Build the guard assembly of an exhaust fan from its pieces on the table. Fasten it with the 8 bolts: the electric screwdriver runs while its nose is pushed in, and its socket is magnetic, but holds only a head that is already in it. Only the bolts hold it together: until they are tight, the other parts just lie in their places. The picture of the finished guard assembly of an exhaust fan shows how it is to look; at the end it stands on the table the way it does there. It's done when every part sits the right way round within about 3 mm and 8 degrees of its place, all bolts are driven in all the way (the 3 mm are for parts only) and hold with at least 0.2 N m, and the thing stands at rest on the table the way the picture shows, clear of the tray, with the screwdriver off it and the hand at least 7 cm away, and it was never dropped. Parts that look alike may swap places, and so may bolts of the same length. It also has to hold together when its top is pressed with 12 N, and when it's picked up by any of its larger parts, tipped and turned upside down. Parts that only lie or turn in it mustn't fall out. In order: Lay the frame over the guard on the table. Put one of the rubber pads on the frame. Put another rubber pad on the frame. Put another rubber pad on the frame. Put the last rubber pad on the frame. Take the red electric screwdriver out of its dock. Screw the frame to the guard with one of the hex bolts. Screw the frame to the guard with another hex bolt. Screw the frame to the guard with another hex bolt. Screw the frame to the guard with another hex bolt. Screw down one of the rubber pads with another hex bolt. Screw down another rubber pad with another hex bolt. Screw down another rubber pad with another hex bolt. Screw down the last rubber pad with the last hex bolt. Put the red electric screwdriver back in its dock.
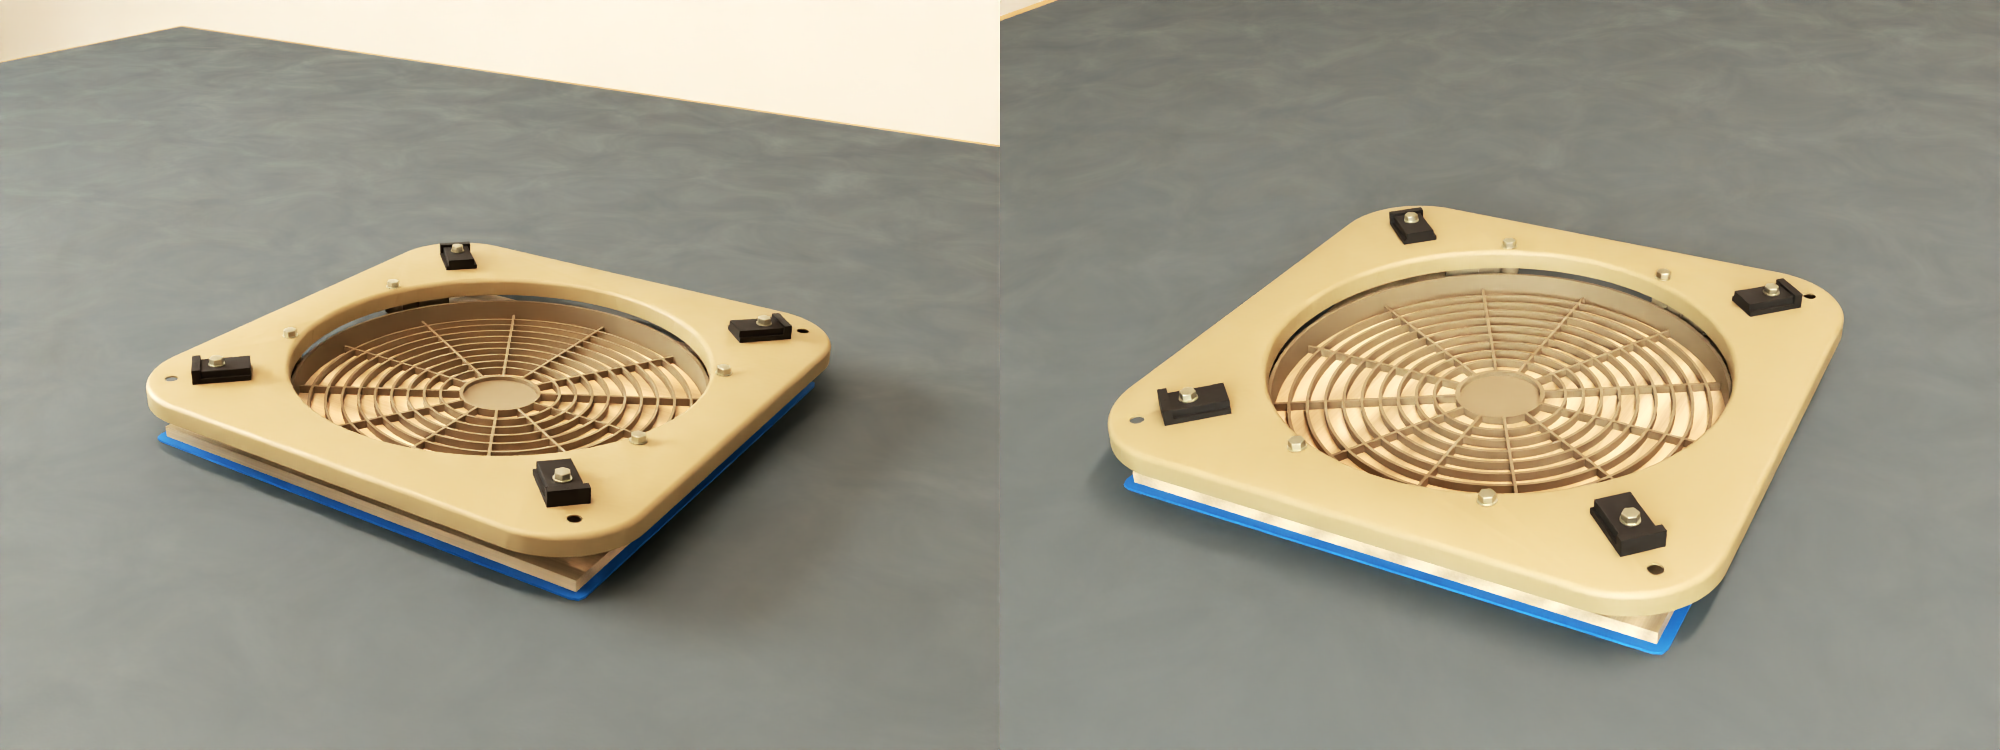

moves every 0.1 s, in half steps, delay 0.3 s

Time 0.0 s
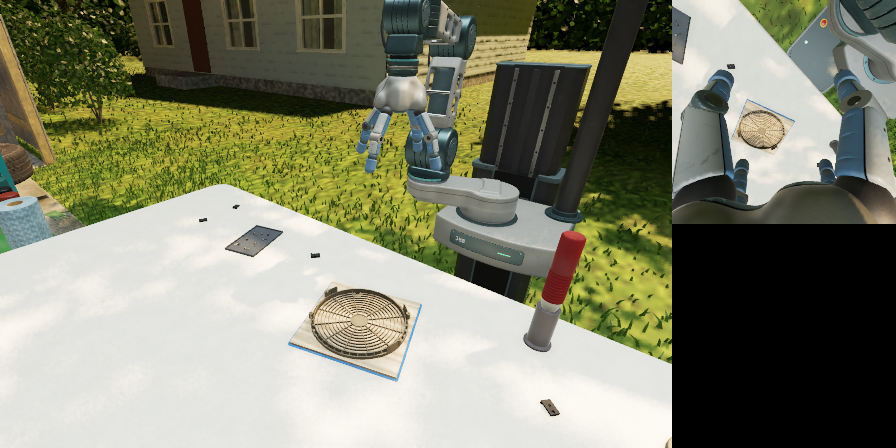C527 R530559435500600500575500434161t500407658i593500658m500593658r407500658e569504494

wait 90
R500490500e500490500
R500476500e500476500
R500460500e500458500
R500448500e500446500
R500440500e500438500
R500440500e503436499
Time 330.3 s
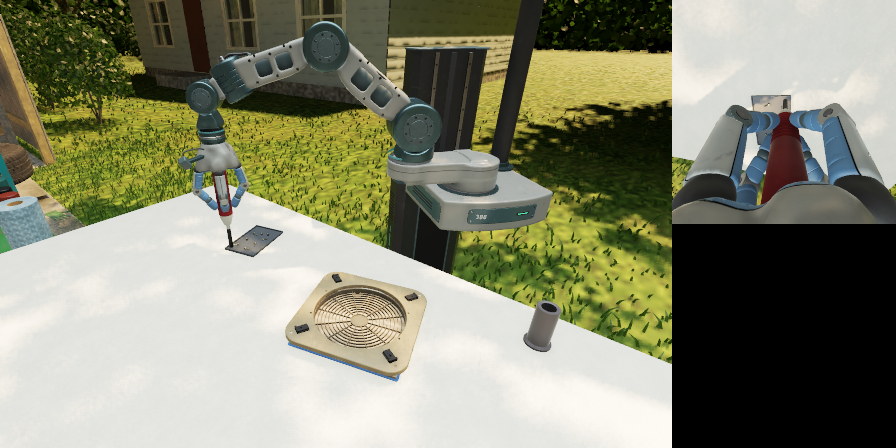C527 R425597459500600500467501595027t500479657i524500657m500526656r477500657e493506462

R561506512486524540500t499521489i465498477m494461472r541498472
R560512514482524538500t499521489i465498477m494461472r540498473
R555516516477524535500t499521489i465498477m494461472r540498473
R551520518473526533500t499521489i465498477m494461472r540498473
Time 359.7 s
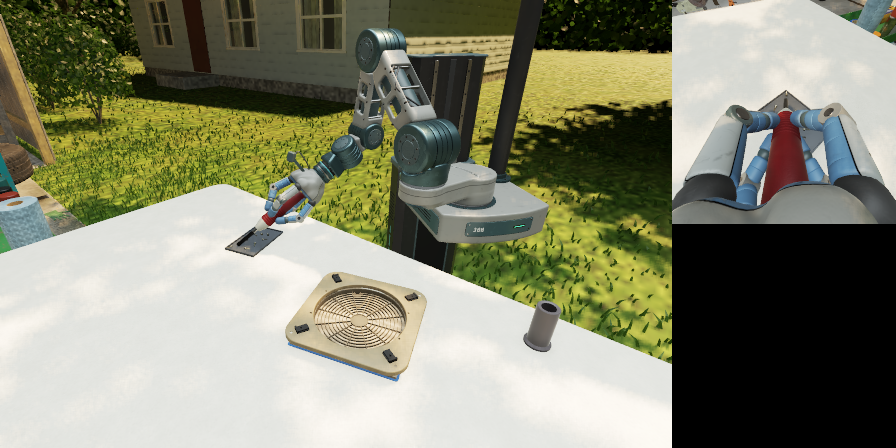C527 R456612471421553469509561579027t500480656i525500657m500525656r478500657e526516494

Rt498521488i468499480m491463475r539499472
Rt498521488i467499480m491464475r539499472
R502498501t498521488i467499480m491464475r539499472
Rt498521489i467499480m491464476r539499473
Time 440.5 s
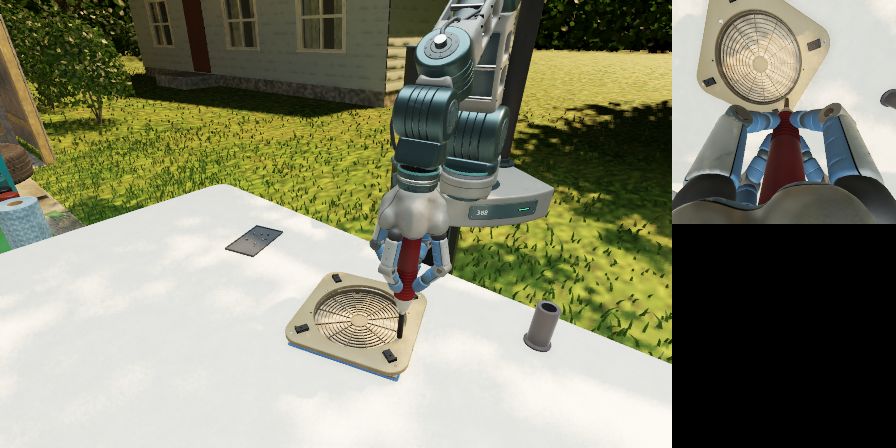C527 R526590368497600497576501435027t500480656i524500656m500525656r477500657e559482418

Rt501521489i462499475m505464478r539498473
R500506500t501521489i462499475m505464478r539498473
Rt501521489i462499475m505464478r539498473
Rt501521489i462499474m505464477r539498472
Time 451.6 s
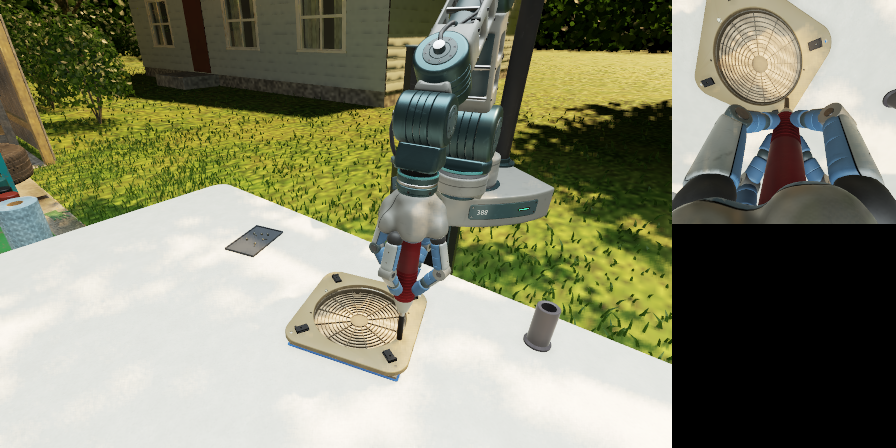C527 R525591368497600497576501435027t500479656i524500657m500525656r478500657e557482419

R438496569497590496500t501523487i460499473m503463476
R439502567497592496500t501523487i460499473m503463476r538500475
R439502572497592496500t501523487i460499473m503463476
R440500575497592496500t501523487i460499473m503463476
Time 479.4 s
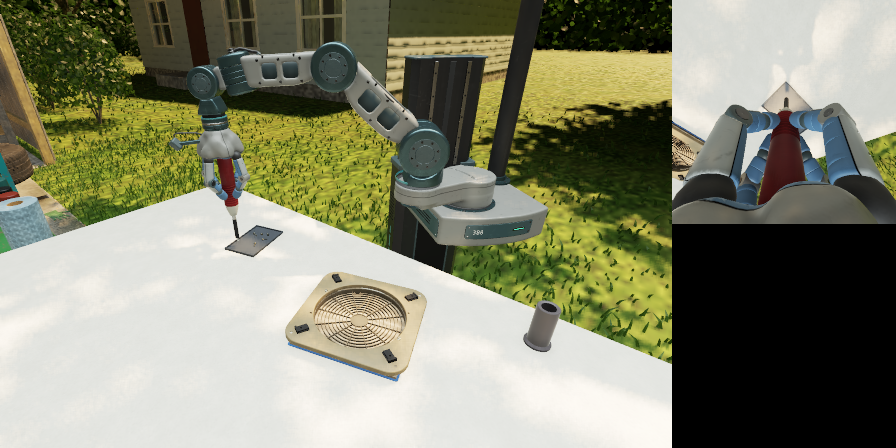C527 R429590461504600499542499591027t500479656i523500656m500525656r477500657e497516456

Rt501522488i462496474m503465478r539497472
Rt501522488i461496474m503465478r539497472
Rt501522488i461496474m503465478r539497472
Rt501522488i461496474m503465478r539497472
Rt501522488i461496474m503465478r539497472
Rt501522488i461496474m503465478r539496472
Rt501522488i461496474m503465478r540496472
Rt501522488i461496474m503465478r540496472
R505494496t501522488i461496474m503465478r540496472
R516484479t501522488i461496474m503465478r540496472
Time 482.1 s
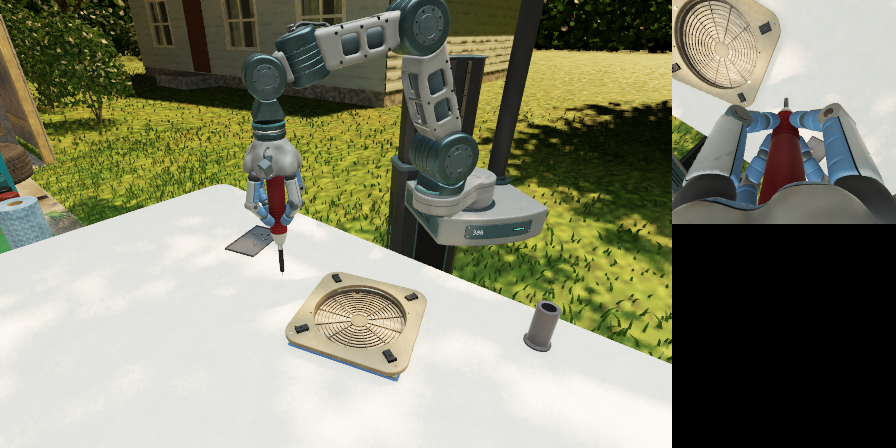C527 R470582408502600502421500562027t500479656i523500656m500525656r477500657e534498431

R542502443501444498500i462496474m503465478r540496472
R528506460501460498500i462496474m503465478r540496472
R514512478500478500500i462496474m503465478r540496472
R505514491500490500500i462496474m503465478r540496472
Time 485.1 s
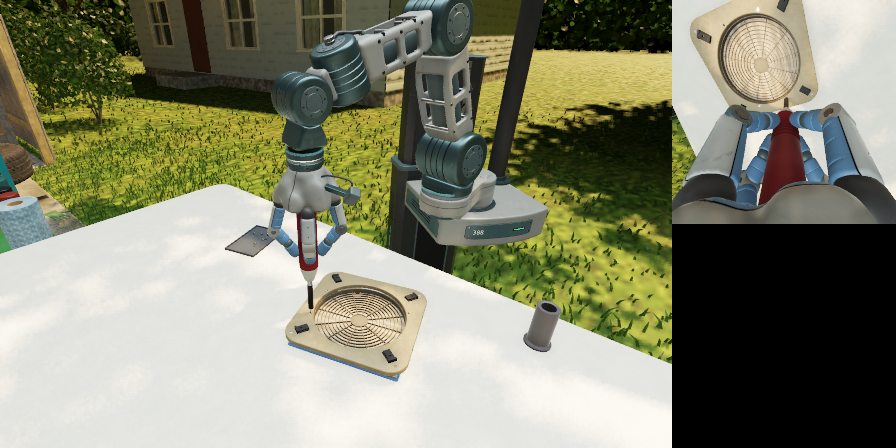C527 R485588386500600504400501493027t500479656i523500656m500525656r477500657e540498422

R500502500i462495474m503466478r540496471
R500502500i462495474m503466478r540496471
R502502501i462495474m503466478r540496471
R500498500i462495474m503466478r540496471
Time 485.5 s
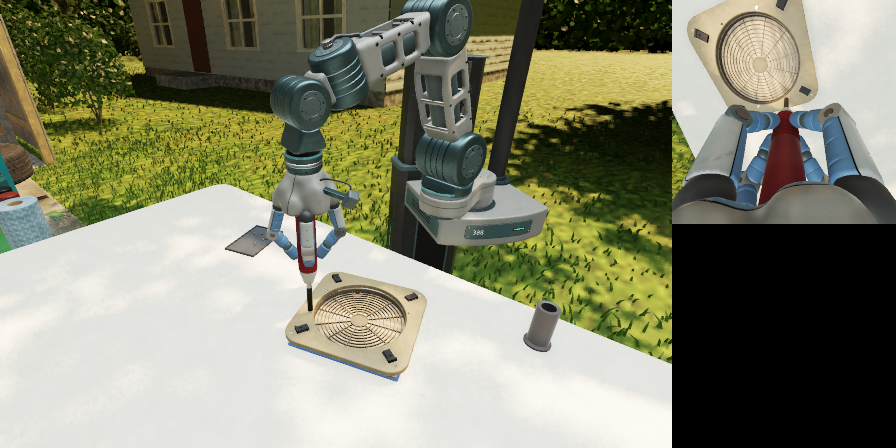C527 R485589386500600504400501493027t500479656i523500656m500525656r477500657e540498422

Ri462495474m502466478r540496471
Ri462495474m502466478r540496471
Ri462495474m502466478r540496471
Ri462495474m502466478r540496471
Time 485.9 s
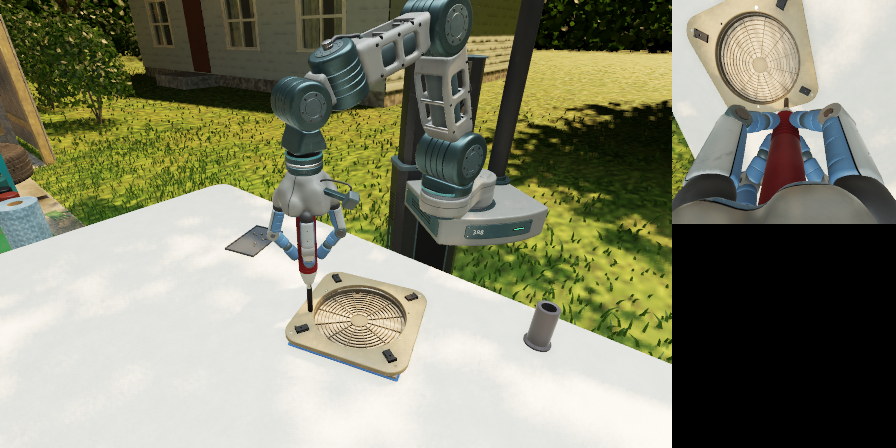C527 R485589386500600504400501493027t500479656i523500656m500525656r477500657e540498422

Ri462495474m502466478r540496471
Ri462495474m502466478r540496471
Ri462495474m502466478r540496471
R502496501i462495474m502466478r540496471
Ri462495474m502466478r540496471
R501494498i462495474m502466478r540496471
Ri462495474m502466478r540496471
R500496500i462495474m502466478r540496471
Ri462495474m502466478r540496471
Ri462495474m502466478r540496471
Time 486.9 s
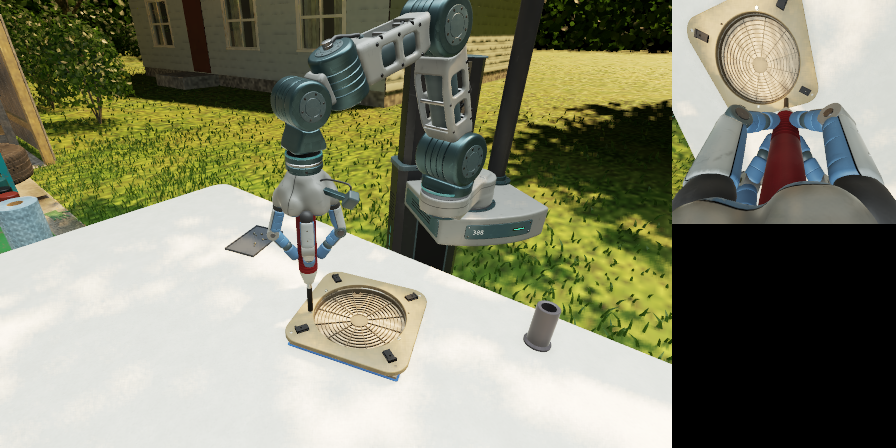C527 R485588386500600504400501493027t500479656i523500656m500525656r477500657e540498422

Ri462495474m502466478r540496471
Ri462495474m502466478r540496471
R500498500i462495474m502466478r540496471
Ri462495474m502466478r540496471
R501498498i462495474m502466478r540496471
R503498499i462495474m502466478r540496471
Ri462495474m502466478r540496471
R501498503i462495474m502466479r540496471
R500498504i462495474m502466479r540496471
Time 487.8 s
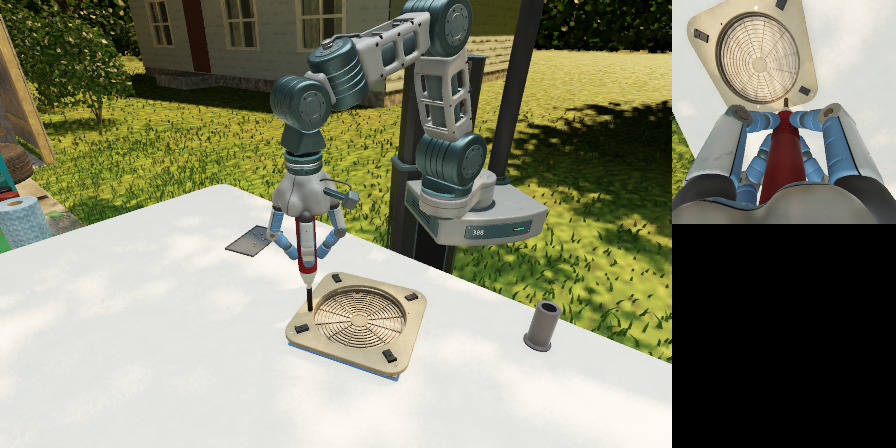C527 R485589386500600504400501493027t500479656i523500656m500525656r477500657e540498422

R498498504i462495474m502466478r540496470
R497498501i462495474m502466478r540496470
Ri462495474m502466478r540496470
R499500497i462495475m502466479r540496471
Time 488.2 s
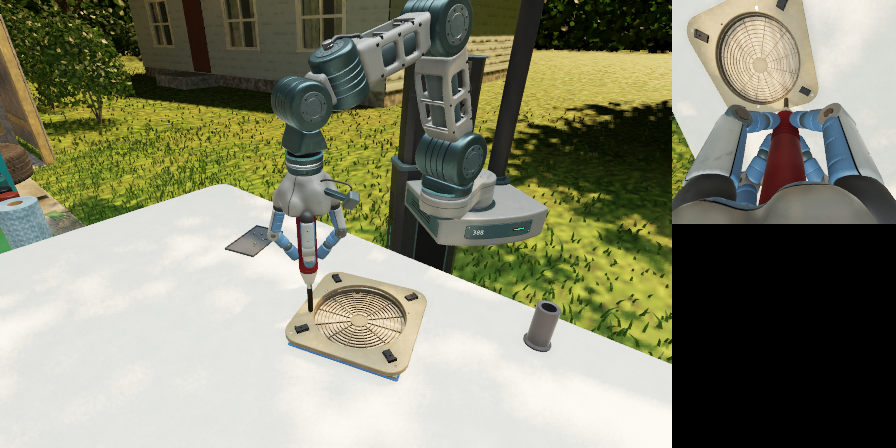C527 R485589386500600504400501493027t500479656i523500656m500525656r477500657e540498422

R500500496i462495475m502466479r540496471
R502500496i462495475m502466479r540496471
R504498497i462495474m502466478r540496471
R504498502i462495474m502466479r540496471
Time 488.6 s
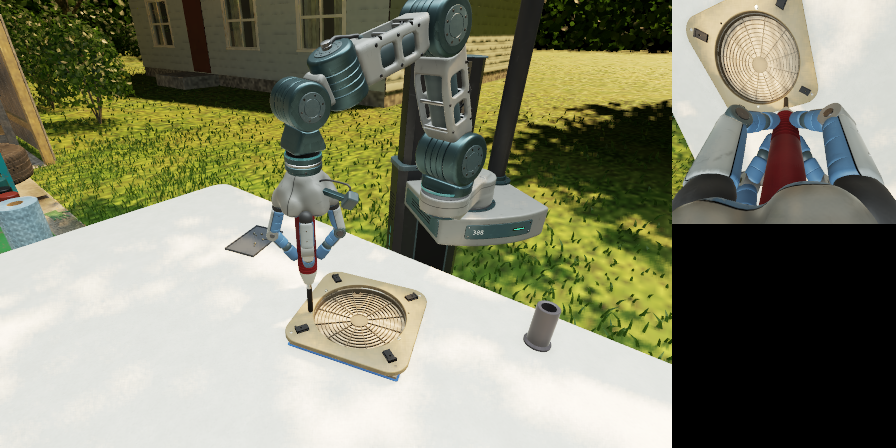C527 R485589386500600504400501493027t500479656i523500656m500525656r477500657e540498422

R501498503i462495474m502466479r540496471
Ri462495474m502466479r540496471
Ri462495474m502466479r540496471
Ri462495474m502466479r540496471
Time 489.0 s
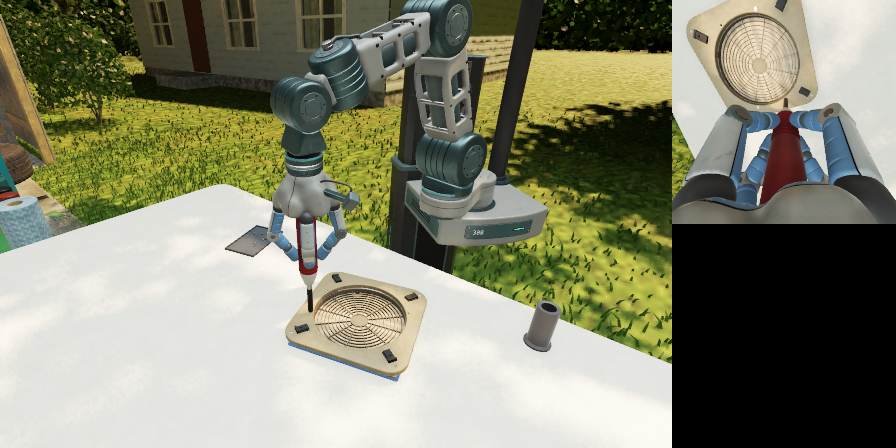C527 R485589385500600504400501493027t500479656i523500656m500525656r477500657e540498422

Ri462495474m502466479r540496471
Ri462495474m502466479r540496471e509502491
Ri462495474m502466478r540496470
R500500500i462495474m502466478r540496470
R499502502i462495474m502466479r540496471
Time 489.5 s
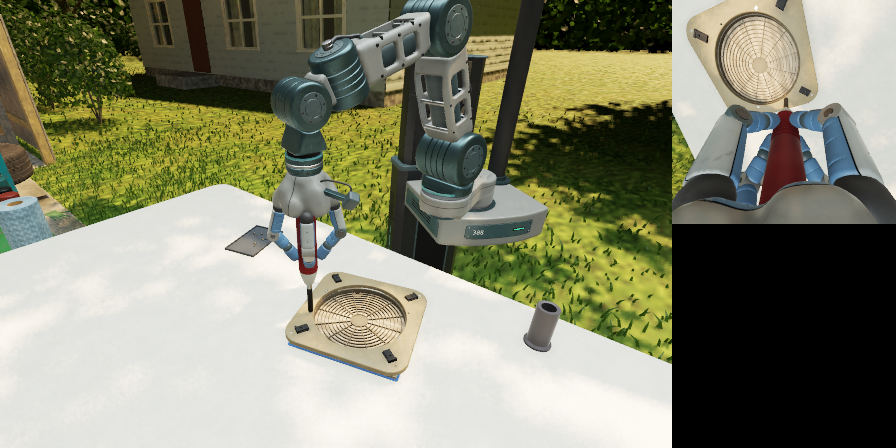C527 R485589386500600504400501493027t500479656i523500656m500525656r477500657e540499421

R499504502i462495475m502466479r540496471
R501498498i463495475m502466479r540496471
R500496500i462495475m502466479r540496471
Ri462495474m502466479r540496471
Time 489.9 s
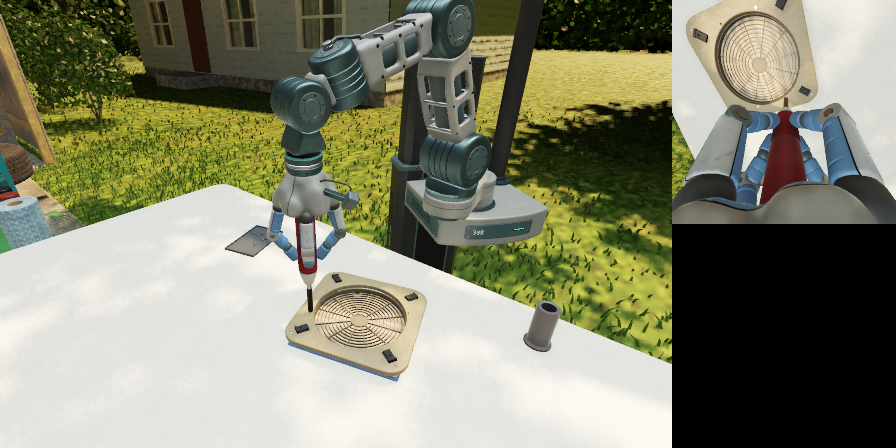C527 R485589386500600504400501493027t500479656i523500656m500525656r477500657e541499421

Ri462495474m502466479r540496471
Ri462495474m502466479r540496471
Ri462495474m502466479r540496471
Ri462495474m502466479r540496471
Ri462495474m502466479r540496471
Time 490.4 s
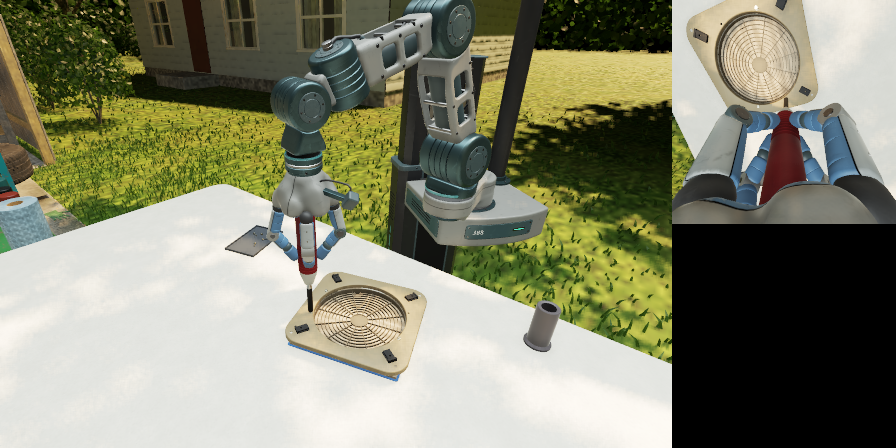C527 R485589386500600504400501493027t500479656i523500656m500525656r477500657e541499421

R502498501i462495474m502466479r540496471
Ri462495474m502466479r540496471
R502500501i462495474m502466478r540496470
R501500503i462495474m502466478r540496470
R501498503i462495475m502466479r540496471
R499498502i463495475m502466479r540496471
R496498500i462495475m502466479r540496471
R496498498i462495475m502466479r540496471
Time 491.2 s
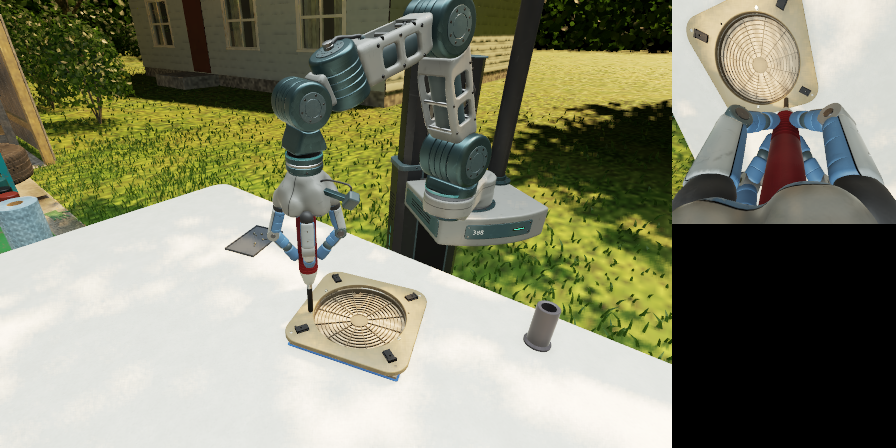C527 R485589386500600504400500493027t500479656i523500656m500525656r477500657e541499421

R499498497i462495474m502466478r540496470
R502498496i462495475m502466479r540496471
R504498497i462495474m502466478r540496470
R504498500i462495474m502466479r540495471
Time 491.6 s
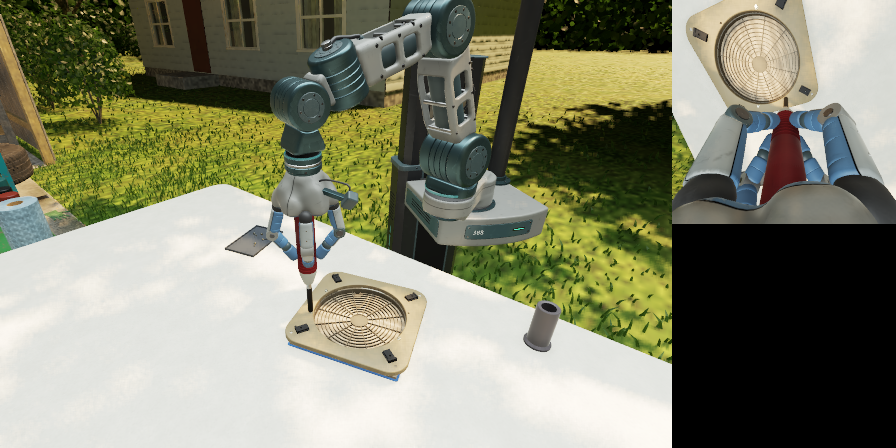C527 R485589386500600504400501493027t500479656i523500656m500525656r477500657e540499421

R505498503i462495474m502466479r540495471
R502498505t500523488i462495474m502466479r540495471
R499498506i462495474m502466479r540495471
R495500504i462495475m502466479r540495471
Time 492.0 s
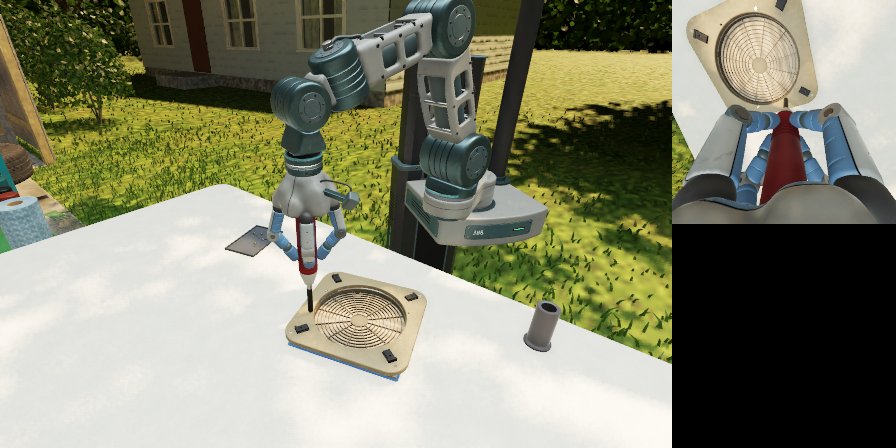C527 R485589386500600504400501493027t500479656i523500656m500525656r477500657e541499421

R498498499i463495475m502466479r540495471
R499498497i463495475m502466478r540495470
Ri462495474m502466478r540495470
R501498498i462495474m502466478r540495470
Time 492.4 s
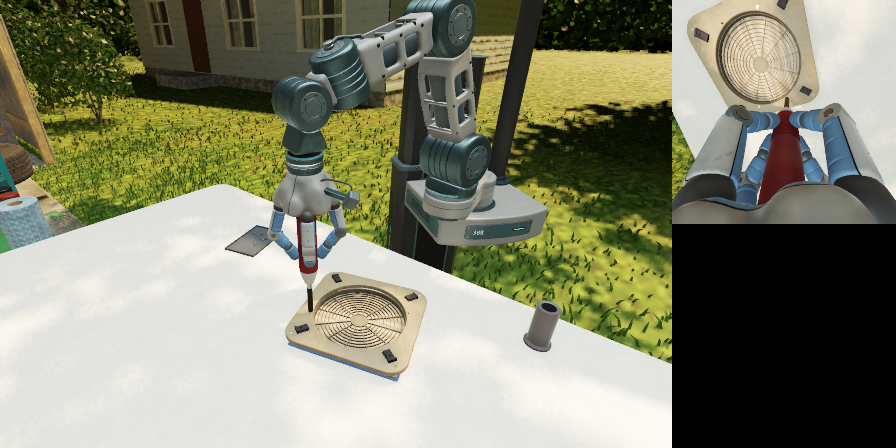C527 R485589386500600504400500493027t500480656i523500656m500525656r477500657e541499421

Ri462495474m502466478r540495470
Ri462495474m502466478r540495470
Ri462495474m502466478r540495470e507502490
Ri462495474m502466478r540495470
R500502500i462495474m502466478r540495470
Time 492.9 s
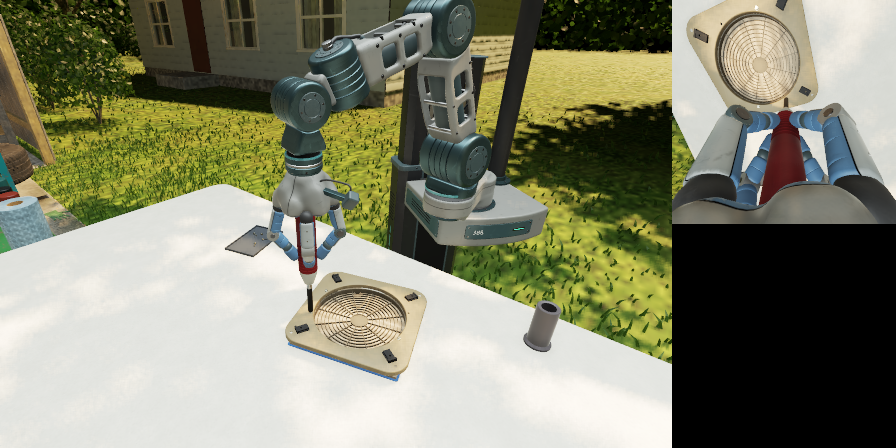C527 R485589386500600504400501493027t500480656i523500656m500525656r477500657e541499421

R499506502i462495474m502466478r540495470
R499508502i462495475m502466479r540495471
R500508500i463495475m502466478r540495470
Ri463495475m502466479r540495471
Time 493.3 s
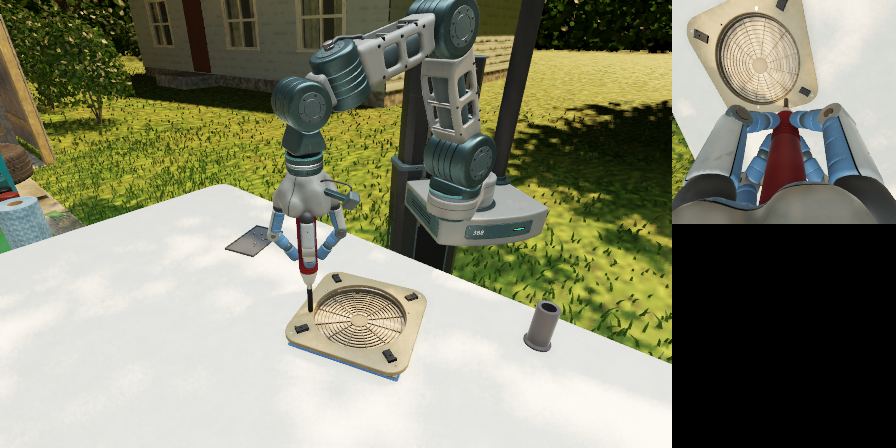C527 R485589386500600504400501493027t500480656i523500656m500525656r477500657e542499420

R500506500i462495475m502466479r540495471
Ri462495475m502466479r540495471
R500506500i463495475m502466479r540495471
Ri463495475m502466479r540495471
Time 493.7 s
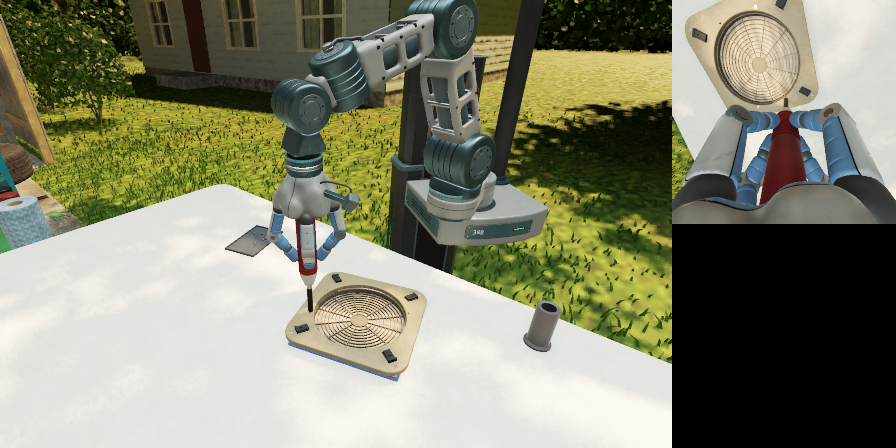C527 R485590386500600504400500493027t500480656i523500656m500525656r477500657e541499420

R500506500i462495475m502466479r540495471
Ri462495475m502466479r540495471
R502508501i462495475m502466479r540495471
Ri463495475m502466479r540495471
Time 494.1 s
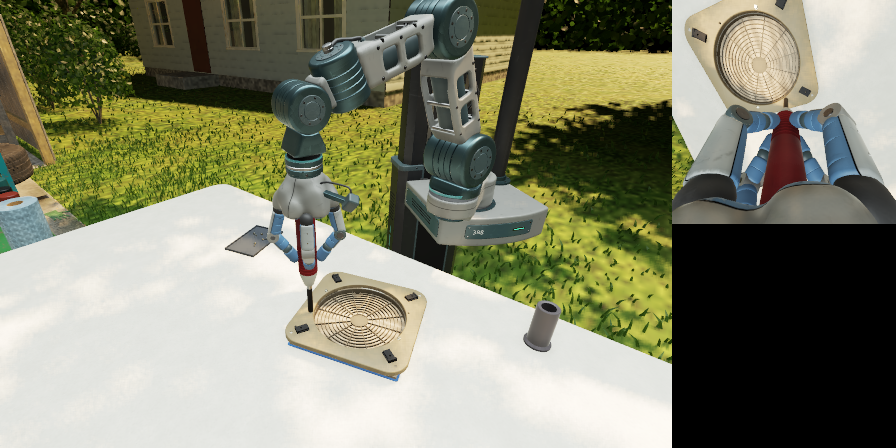C527 R485590386500600504400500493027t500480656i523500656m500525656r477500657e541499420

Ri463495475m502466479r540495471
Ri463495475m502466479r540495471
Ri462495475m502466479r540495471
Ri462495475m502466479r540495471
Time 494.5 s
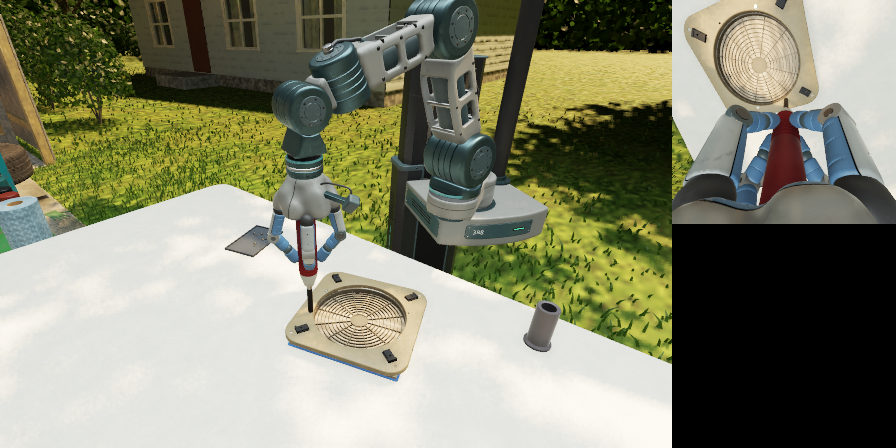C527 R485590386500600504400500493027t500480656i523500656m500525656r477500657e541499420

R499506502i462495475m502466479r540495471
Ri463495475m502466479r540495471
R500508500i463495475m502466479r540495471
Ri463495475m502466479r540495471
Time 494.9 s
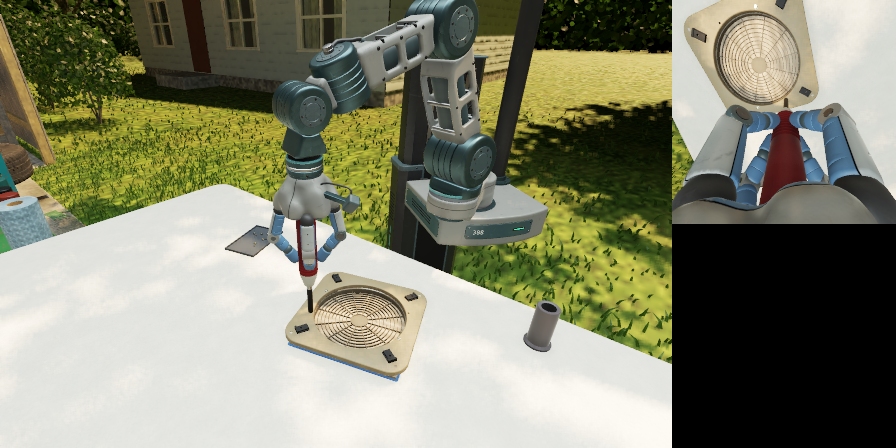C527 R485590386500600504400500493027t500480656i523500656m500525656r477500657e541499420

R500506500i462495475m502466479r540495471
Ri462495475m502466479r540495471
Ri462495475m502466479r540495471
R502508501i463495475m502466479r540495471
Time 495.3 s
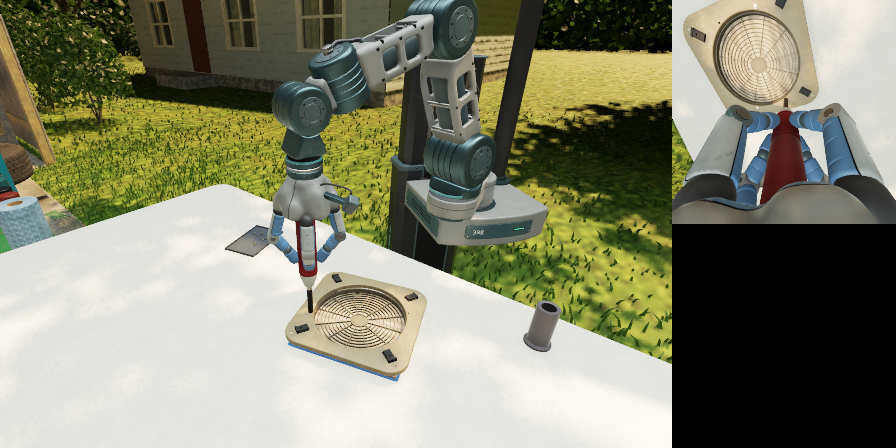C527 R485591386500600504400500493027t500480656i523500656m500525656r477500657e541499420

Ri463495475m502466479r540495471
Ri463495475m502466479r540495471
Ri462495475m502466479r540495471
Ri462495475m502466479r540495471
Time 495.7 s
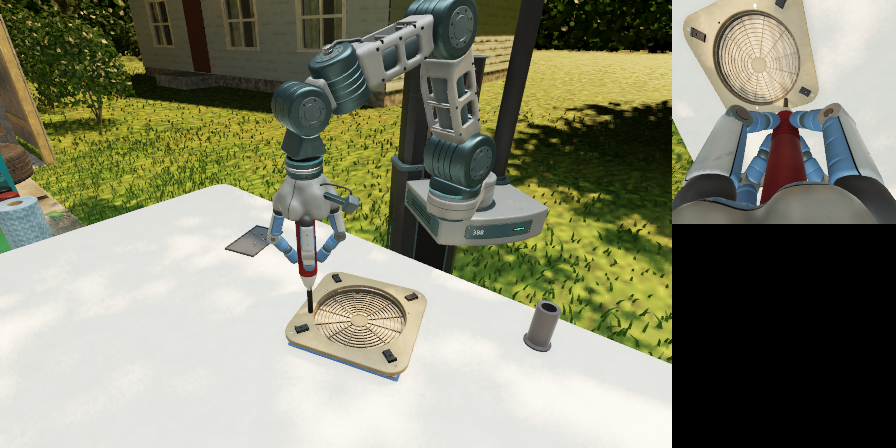C527 R485591386500600504400500493027t500480656i523500656m500525656r477500657e541499419

Ri462495475m502466479r540495471
Ri463495475m502466479r540495471
R499508502i463495475m502466479r540495471
Ri462495475m502466479r540495471
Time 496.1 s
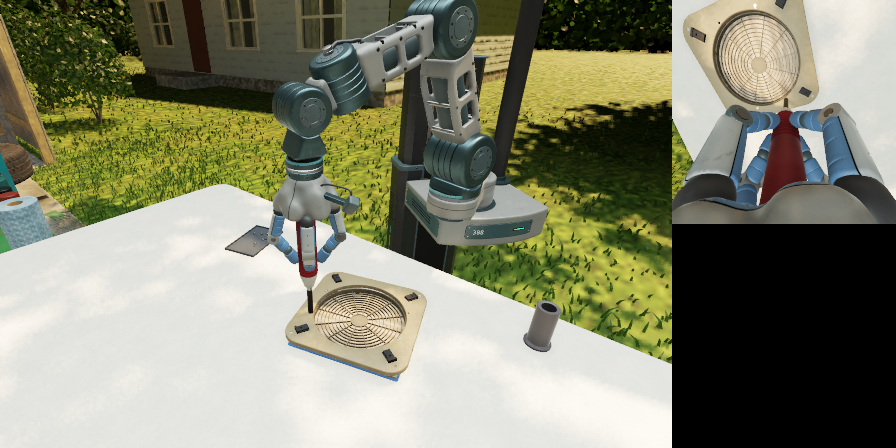C527 R485591386500600504400500493027t500480656i523500656m500525656r477500657e541499419

Ri462495475m502466479r540495471
Ri463495475m502466479r540495471
Ri463495476m502466479r540495471
Ri463495475m502466479r540495471
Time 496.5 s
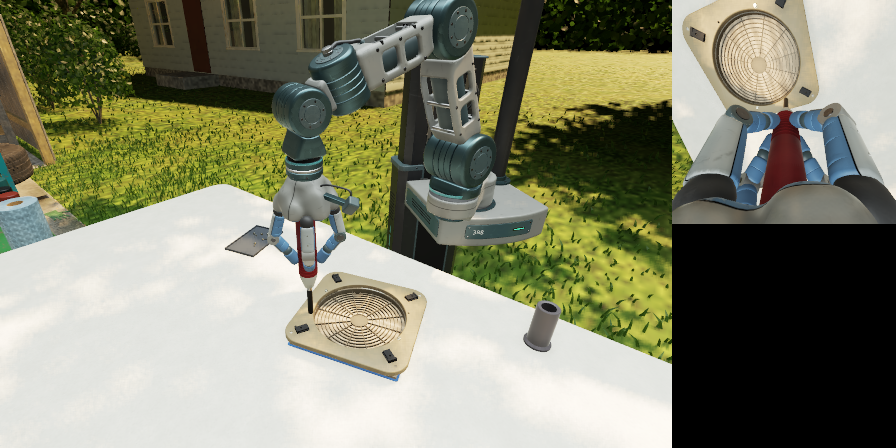C527 R485591386500600504400500493027t500480656i523500656m500525656r477500657e541499419

R500506500t500522488i462495475m502466479r540495471
Ri462495475m502466479r540495471
Ri463495476m502466479r540495471e507504490
Rt500518491i466494479m502469482r538495474
